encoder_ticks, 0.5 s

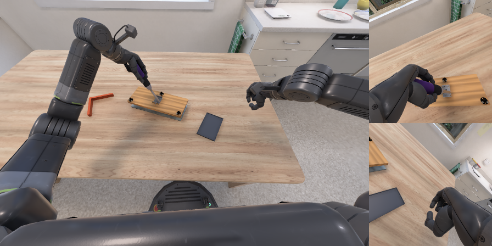R joints 112 76 -110 129 59 -64 61, 433 -299 162, -1 0 -100, 100 0 -1, 1, tips 17 35 106, 18 59 107, 6 43 74, -10 40 66, -21 39 60. L joints 66 27 -34 86 53 -94 38, 588 151 196, -19 -29 -94, -98 6 18, 23, tips 14 -26 124, 23 -63 124, 6 -64 125, -10 -43 56, -22 -42 51. Torso joints 246. Base. Head -3 53. Camera 106 -5 560, 53 -3 -84, -6 -100 0
3320,2918,799,3517,2723,1317,2740,1,17,35,106,18,59,107,6,43,74,-10,40,66,-21,39,60,2793,2353,1664,3026,2654,983,2478,23,14,-26,124,23,-63,124,6,-64,125,-10,-43,56,-22,-42,51,246,0,0,2048,2010,2649

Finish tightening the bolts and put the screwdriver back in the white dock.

3321,2919,799,3519,2722,1316,2740,1,18,35,106,18,59,107,6,43,73,-10,40,65,-21,39,60,2820,2354,1679,3003,2677,964,2467,7,12,-50,116,22,-52,121,6,-54,121,-10,-42,56,-21,-42,51,246,0,0,2048,2009,2649
